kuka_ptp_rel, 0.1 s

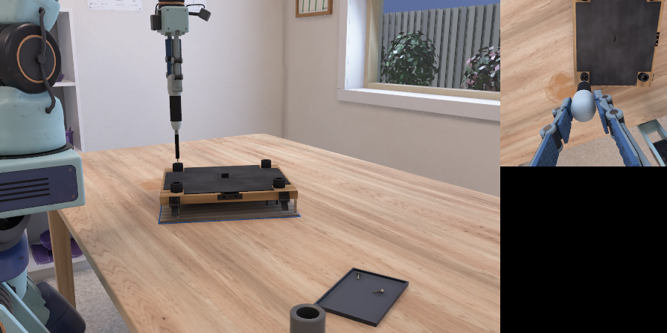R joints -34 22 6 92 -1 66 48, 422 320 292, 0 2 -100, -13 -99 -2, 35. Torso joints 347. Base. Camera -43 -867 375, 48 84 -24, 87 -50 -1

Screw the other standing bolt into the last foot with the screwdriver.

PTP_REL {A1 -0.06, A2 0.10, A3 0.01, A4 0.25, A5 -0.02, A6 -0.35, A7 0.08}
GRIP(0.0)
